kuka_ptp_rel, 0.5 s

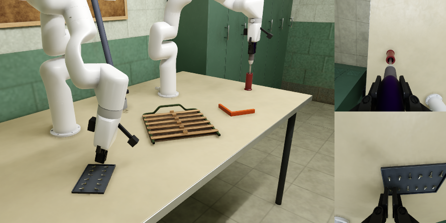R joints 21 9 -25 139 -11 44 -31, 429 -391 53, -19 -18 -96, 59 -81 3, 8. L joints 4 13 -61 105 12 69 -50, 375 728 247, 0 0 -100, 17 -99 0, 36. Camera 1127 -812 512, -64 68 -37, 73 68 -2

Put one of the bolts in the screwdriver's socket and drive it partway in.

R: PTP_REL {A1 -0.13, A2 1.70, A3 0.45, A4 0.25, A5 0.30, A6 -1.97, A7 -0.92}
R: GRIP(8.9)
L: GRIP(0.0)
